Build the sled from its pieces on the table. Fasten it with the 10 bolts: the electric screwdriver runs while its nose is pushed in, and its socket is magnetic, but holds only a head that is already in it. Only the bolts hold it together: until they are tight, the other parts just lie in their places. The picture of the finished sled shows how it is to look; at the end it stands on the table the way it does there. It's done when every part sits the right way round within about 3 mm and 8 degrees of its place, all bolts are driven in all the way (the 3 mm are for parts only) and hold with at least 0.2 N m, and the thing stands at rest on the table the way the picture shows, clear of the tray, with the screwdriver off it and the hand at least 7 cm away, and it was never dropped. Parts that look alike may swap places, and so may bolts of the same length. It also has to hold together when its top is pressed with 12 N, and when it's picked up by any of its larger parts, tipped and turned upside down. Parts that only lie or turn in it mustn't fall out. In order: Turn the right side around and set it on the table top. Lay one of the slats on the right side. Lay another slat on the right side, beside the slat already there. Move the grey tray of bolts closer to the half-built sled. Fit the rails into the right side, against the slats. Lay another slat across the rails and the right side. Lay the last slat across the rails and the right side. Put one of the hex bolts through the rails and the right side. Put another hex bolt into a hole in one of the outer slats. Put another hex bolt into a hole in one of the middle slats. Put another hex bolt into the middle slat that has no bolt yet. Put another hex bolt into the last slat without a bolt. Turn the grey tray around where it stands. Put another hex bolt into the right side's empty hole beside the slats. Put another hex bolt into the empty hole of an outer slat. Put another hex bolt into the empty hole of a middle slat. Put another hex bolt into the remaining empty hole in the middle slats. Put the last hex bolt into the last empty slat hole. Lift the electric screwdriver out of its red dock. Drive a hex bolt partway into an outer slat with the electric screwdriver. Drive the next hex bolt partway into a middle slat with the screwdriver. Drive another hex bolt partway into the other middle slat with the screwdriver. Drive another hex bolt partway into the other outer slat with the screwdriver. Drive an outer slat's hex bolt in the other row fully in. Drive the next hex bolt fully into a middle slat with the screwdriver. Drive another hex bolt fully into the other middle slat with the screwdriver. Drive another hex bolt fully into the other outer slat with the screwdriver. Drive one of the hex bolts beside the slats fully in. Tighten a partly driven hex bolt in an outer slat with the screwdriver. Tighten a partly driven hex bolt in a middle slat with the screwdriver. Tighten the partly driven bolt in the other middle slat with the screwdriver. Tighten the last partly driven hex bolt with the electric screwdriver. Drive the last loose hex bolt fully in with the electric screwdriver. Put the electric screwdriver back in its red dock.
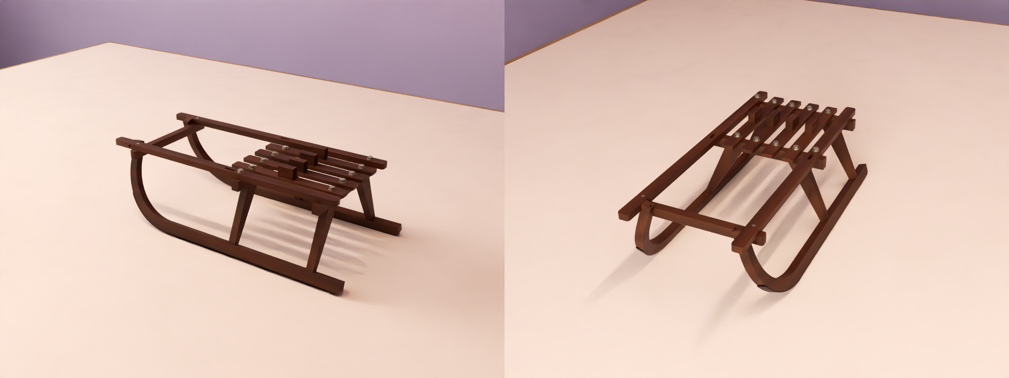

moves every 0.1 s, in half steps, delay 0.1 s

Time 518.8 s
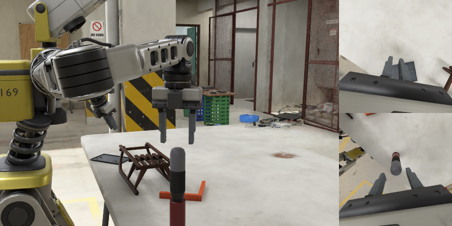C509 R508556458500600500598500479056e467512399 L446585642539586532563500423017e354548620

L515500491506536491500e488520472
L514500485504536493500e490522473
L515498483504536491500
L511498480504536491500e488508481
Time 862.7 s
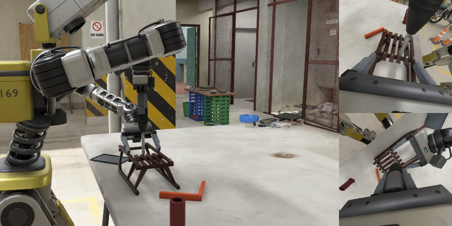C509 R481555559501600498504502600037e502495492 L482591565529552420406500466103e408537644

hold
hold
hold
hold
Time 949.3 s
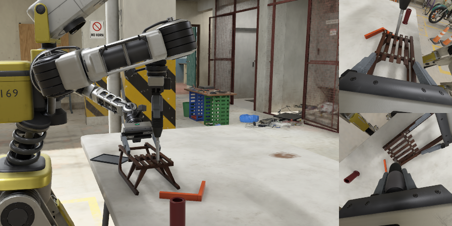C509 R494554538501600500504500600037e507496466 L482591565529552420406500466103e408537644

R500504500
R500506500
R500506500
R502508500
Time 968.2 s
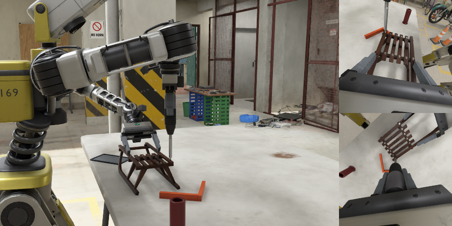C509 R505553541501600500504499600037e508497469 L482591565529552420406500466103e408537644

hold
hold
hold
hold
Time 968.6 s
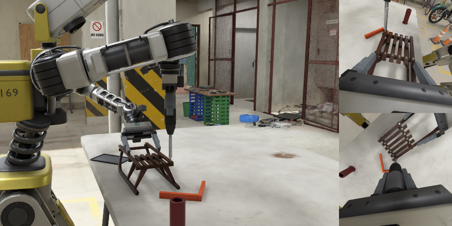C509 R505553541501600501504499600037e508497469 L482591565529552420406500466103e408537644

hold
hold
hold
hold
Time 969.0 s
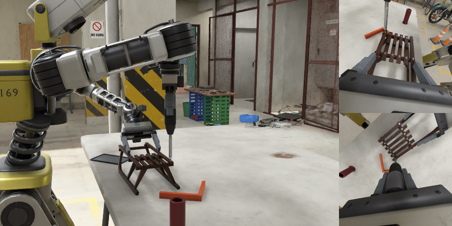C509 R505553541501600501504499600037e508497469 L482591565529552420406500466103e408537644

hold
hold
hold
hold
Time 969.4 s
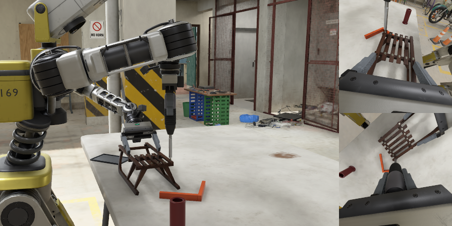C509 R505553541501600501504499600037e508497469 L482591565529552420406500466103e408537644

hold
hold
hold
hold
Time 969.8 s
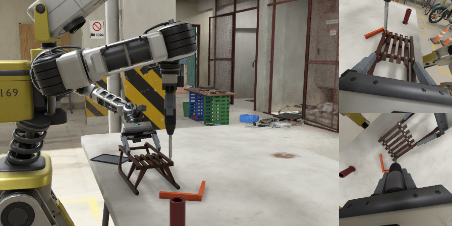C509 R505553541501600501504499600037e508497469 L482591565529552420406500466103e408537644

hold
hold
hold
hold
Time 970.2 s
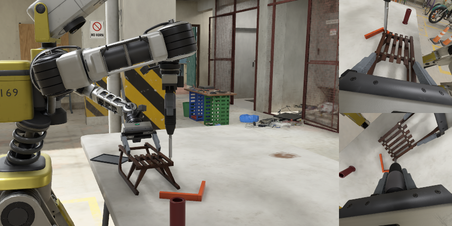C509 R505553541501600501504499600037e508497469 L482591565529552420406500466103e408537644

R501500502500500502500
R501502502
R500504500
R500504500
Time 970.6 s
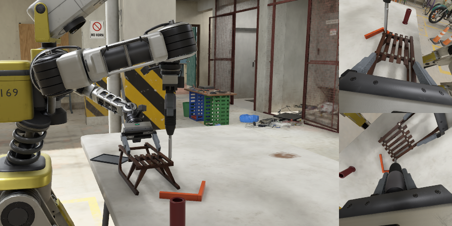C509 R505553541500600500504500600037e508497469 L482591565529552420406500466103e408537644

R500502500
R500500500
hold
hold
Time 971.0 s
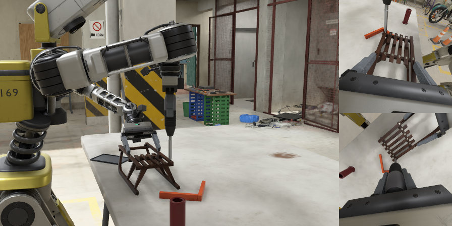C509 R505554541500600500504500600037e508498469 L482591565529552420406500466103e408537644

R500498500
hold
R500498500502500500500
R500500500
R500502500500500500500
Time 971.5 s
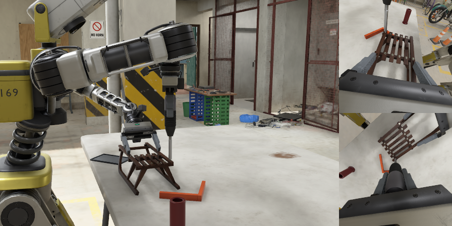C509 R505554541500600501504499600037e508498468 L482591565529552420406500466103e408537644

R500504500
R500508500
R500510500
R502510500
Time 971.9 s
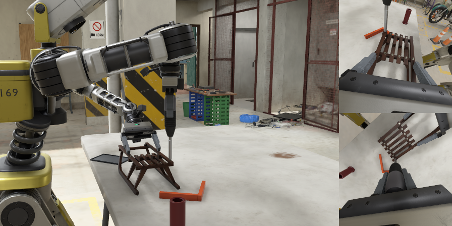C509 R505555541500600501504499600037e508498468 L482591565529552420406500466103e408537644

hold
hold
R500508500
hold
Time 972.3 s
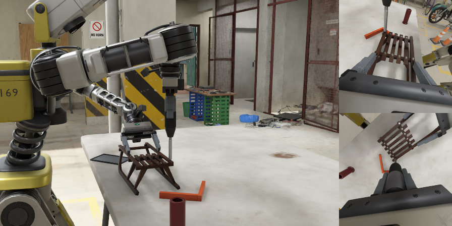C509 R505555541500600501504499600037e508498468 L482591565529552420406500466103e408537644

hold
hold
hold
hold
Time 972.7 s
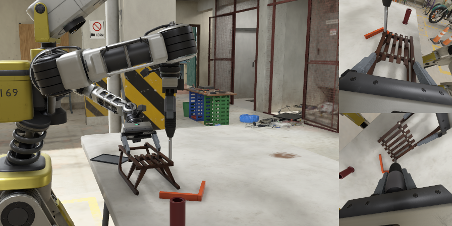C509 R505555541500600501504499600037e508498468 L482591565529552420406500466103e408537644

hold
hold
hold
hold
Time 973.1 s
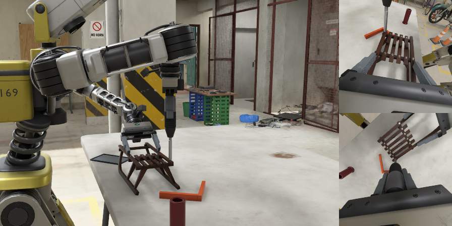C509 R505555541500600501504499600037e508498468 L482591565529552420406500466103e408537644

hold
hold
hold
hold
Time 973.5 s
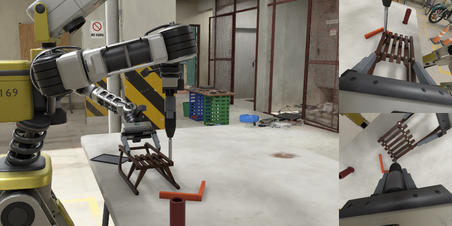C509 R505555541500600501504499600037e508498468 L482591565529552420406500466103e408537644

hold
hold
hold
hold
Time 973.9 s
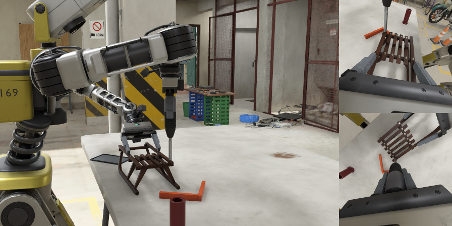C509 R505555541500600501504499600037e508498468 L482591565529552420406500466103e408537644

hold
hold
hold
hold
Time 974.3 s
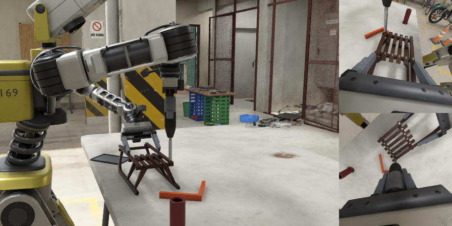C509 R505555541500600501504499600037e508498468 L482591565529552420406500466103e408537644

R500510500
hold
R500510500
hold
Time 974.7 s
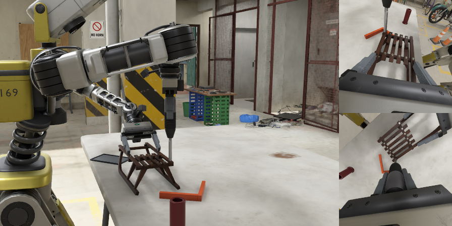C509 R505556541500600501504499600037e508499468 L482591565529552420406500466103e408537644

hold
hold
hold
hold
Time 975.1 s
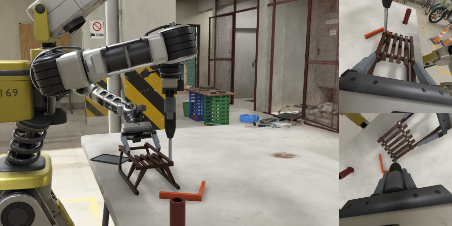C509 R505556541500600501504499600037e508499468 L482591565529552420406500466103e408537644

hold
R502510500
hold
hold
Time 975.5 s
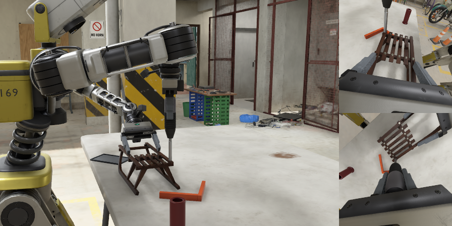C509 R505556541500600501504499600037e508499469 L482591565529552420406500466103e408537644

hold
hold
hold
hold
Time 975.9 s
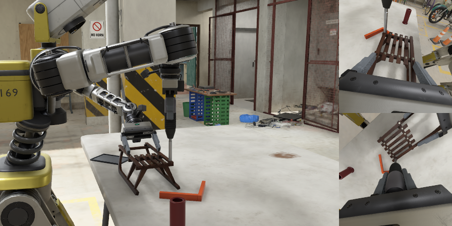C509 R505556541500600501504499600037e508499469 L482591565529552420406500466103e408537644

hold
hold
hold
R500510500
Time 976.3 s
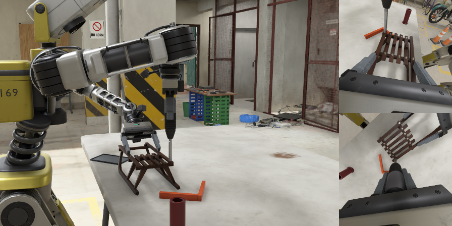C509 R505556541500600501504499600037e508499469 L482591565529552420406500466103e408537644

hold
hold
hold
hold
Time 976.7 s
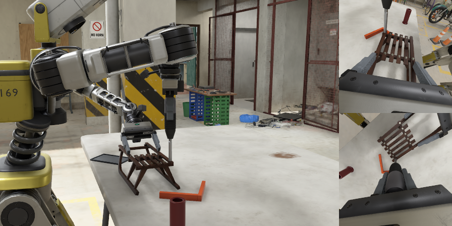C509 R505557541500600501503499600037e508499469 L482591565529552420406500466103e408537644

hold
hold
hold
hold
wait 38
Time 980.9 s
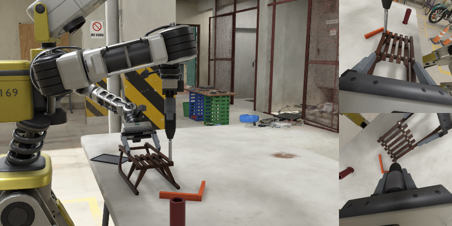C509 R505557541500600501504499600037e508499469 L482591565529552420406500466103e408537644

hold
hold
hold
hold
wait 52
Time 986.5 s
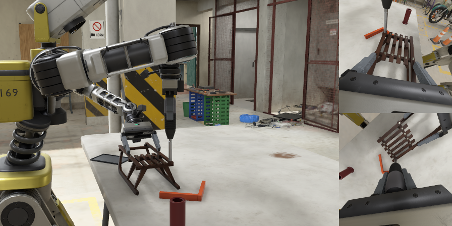C509 R505557541500600501504499600037e508499469 L482591565529552420406500466103e408537644

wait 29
R502502500
R502490500
R500482500
R500476500
R501466496500502500500
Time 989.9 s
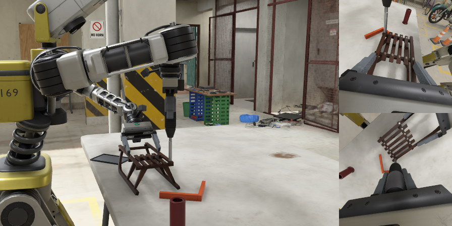C509 R505554541500600501504499600037e508498468 L482591565529552420406500466103e408537644

R500454490500506500500
R501446469500512500500 L498502501
R501450436500516500500e487474437 L498488501
R502464410500518500500 L497464503505500503500
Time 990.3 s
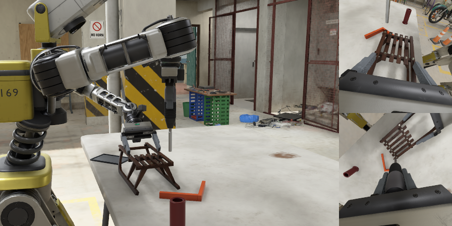C509 R505544536500600501510499599037e506493461 L482590565529553420406500466103e408536644

R503480398500520500500 L497440505513500505500
R503490396500524500500 L494428515521500507500
R504494394498526500500e467506399 L487430528527502509500
R504494392498526501500 L482436539533500510500
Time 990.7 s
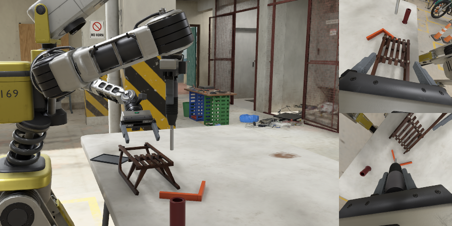C509 R506541517500600502525498597037e502493444 L481579567527561425406500466103e407530646

R504494394498524501500 L480446547534500513500
R504496394498524500500 L480454549532500512500
R504496394500526500500 L480456547532500512500
R502496393500526500500e435528420 L478456546534500513500
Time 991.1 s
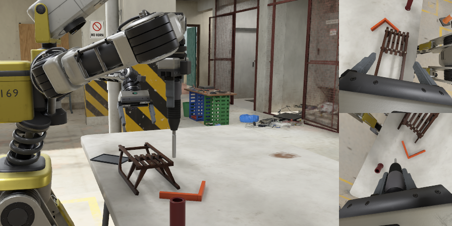C509 R507540493500600501542499591037e493498423 L477566577521579443406500466103e404522647

R503496396498524500500 L481458545534502513500
R504504400498522500500 L480456547534502513500
R503518404500520502500 L478456548534500513500
R501530420500518502500 L477454550532500512500
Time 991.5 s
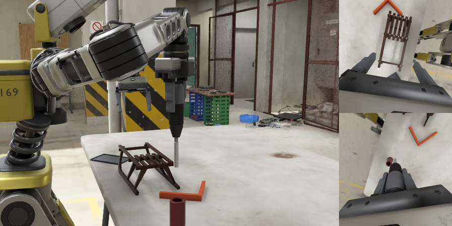C509 R507540468501600501560499580037e474508404 L472555588512594468406500466103e407515647

R500544449498514500500 L476452554532502512500
R502546476498508500500 L477464552530502514500
R500538492 L480490547526502513500
R500522500 L485512535520502509500
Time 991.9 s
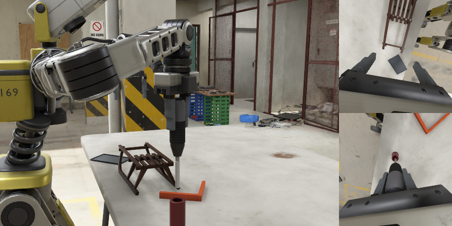C509 R508549458500600500567499574037e468512400 L467547598505599488406500466103e409512647

R500508502 L491522518513500505500
L497520505508500502500
hold
Le500492500
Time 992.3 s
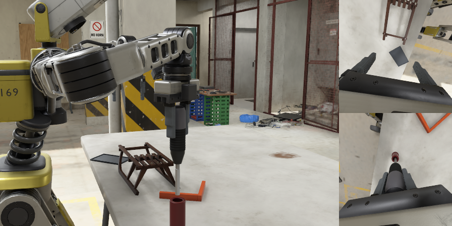C509 R507552458500600500567500574037e467513400 L465550603500600500406500466103e410512647

Re500500500
R500498500 Le500498500
Re502506500
Le498494500
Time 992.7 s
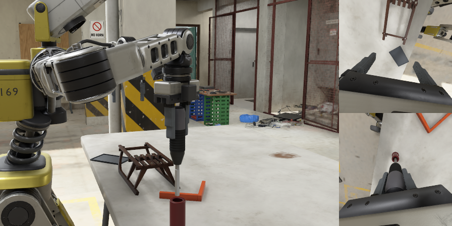C509 R507552458500600500567500574037e467512399 L465550603500600500406500467103e410512647

hold
hold
L498502500
hold
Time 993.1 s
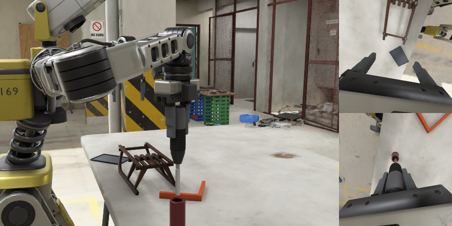C509 R508552458500600500567500574037e467512399 L465550603500600500406500467103e410511647

R500496500500502500500
hold
hold
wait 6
R500504500
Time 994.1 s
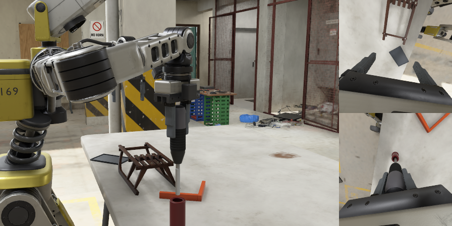C509 R508552458500600500567500574037e467512399 L465550603500600500406500467103e409511647

R500516500
R499532498
R499550498
R500562498
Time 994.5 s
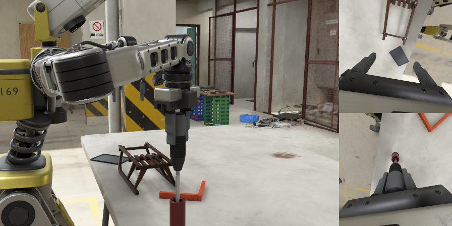C509 R508559458500600500567500574037e466514399 L465550603500600500406500467103e409511647

R500562500
R498554500
R498542500
R500528502
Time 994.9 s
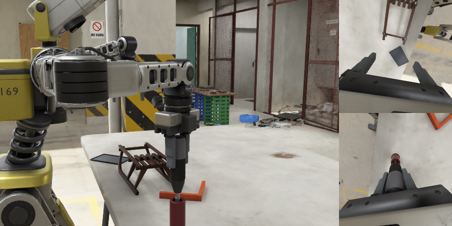C509 R507572457500600500567500574037e465515398 L465550603500600500406500467103e409511647

R500516502
R500510500
R500510500
R500510500
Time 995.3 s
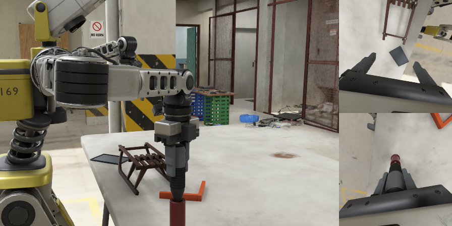C509 R508575458500600500567500574037e466516399 L465550603500600500406500467103e409511647

R500510500
R500508500
hold
hold
hold
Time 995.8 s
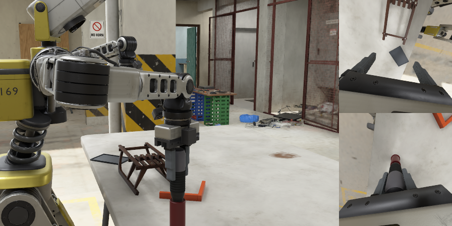C509 R508577457500600500567500574037e466516399 L465550603500600500406500467103e409511647

hold
hold
R500504500500500500519
hold
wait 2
